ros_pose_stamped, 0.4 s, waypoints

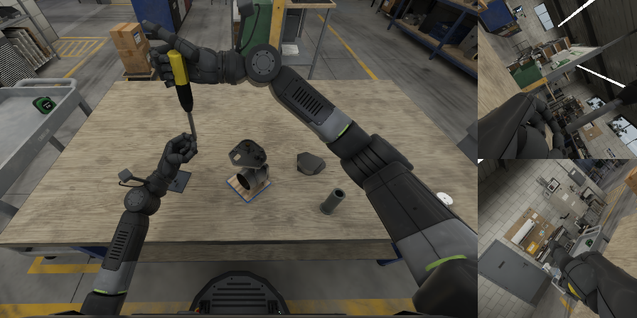R 434 175 1238, -58 82 -1, 82 58 -2, 0, tips 65 95 80, 22 47 76, 5 47 76, -12 46 76, -30 50 76. L 473 121 1005, 32 -91 26, -94 -34 -5, 0, tips 19 -40 106, 19 -53 107, 6 -45 63, -11 -43 56, -22 -42 51. Base. Head 0 50. Camera 78 1 1411, 63 0 -78, 0 -100 0
right_pose: {position: {x: 0.4340, y: 0.1752, z: 1.2384}, orientation: {x: -0.334, y: -0.627, z: -0.318, w: 0.628}}
right_gripper: {position: 0.0000}
right_thumb: {thumb_x: 0.0650, thumb_y: 0.0954, thumb_z: 0.0796}
right_index: {index_x: 0.0220, index_y: 0.0475, index_z: 0.0756}
right_middle: {middle_x: 0.0048, middle_y: 0.0469, middle_z: 0.0761}
right_ring: {ring_x: -0.0118, ring_y: 0.0460, ring_z: 0.0764}
right_little: {little_x: -0.0296, little_y: 0.0499, little_z: 0.0765}
left_pose: {position: {x: 0.4730, y: 0.1208, z: 1.0048}, orientation: {x: 0.489, y: -0.363, z: 0.658, w: 0.442}}
left_gripper: {position: 0.0000}
left_thumb: {thumb_x: 0.0191, thumb_y: -0.0398, thumb_z: 0.1056}
left_index: {index_x: 0.0191, index_y: -0.0534, index_z: 0.1075}
left_middle: {middle_x: 0.0063, middle_y: -0.0447, middle_z: 0.0625}
left_ring: {ring_x: -0.0105, ring_y: -0.0427, ring_z: 0.0558}
left_little: {little_x: -0.0216, little_y: -0.0416, little_z: 0.0507}
base: {forward: 0.0000, left: 0.0000, turn_left: 0.000}
head: {pan: 0.000, tilt: 0.871}

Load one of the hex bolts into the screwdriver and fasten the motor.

right_pose: {position: {x: 0.4340, y: 0.1750, z: 1.2389}, orientation: {x: -0.335, y: -0.629, z: -0.317, w: 0.626}}
right_thumb: {thumb_x: 0.0644, thumb_y: 0.0955, thumb_z: 0.0802}
right_index: {index_x: 0.0220, index_y: 0.0471, index_z: 0.0722}
right_middle: {middle_x: 0.0049, middle_y: 0.0475, middle_z: 0.0725}
right_ring: {ring_x: -0.0118, ring_y: 0.0457, ring_z: 0.0737}
right_little: {little_x: -0.0294, little_y: 0.0495, little_z: 0.0756}
left_pose: {position: {x: 0.4731, y: 0.1205, z: 1.0087}, orientation: {x: 0.488, y: -0.364, z: 0.659, w: 0.442}}
left_thumb: {thumb_x: 0.0194, thumb_y: -0.0448, thumb_z: 0.1025}
left_index: {index_x: 0.0200, index_y: -0.0500, index_z: 0.1056}
left_middle: {middle_x: 0.0063, middle_y: -0.0444, middle_z: 0.0632}
left_ring: {ring_x: -0.0108, ring_y: -0.0430, ring_z: 0.0555}
left_little: {little_x: -0.0212, little_y: -0.0413, little_z: 0.0511}
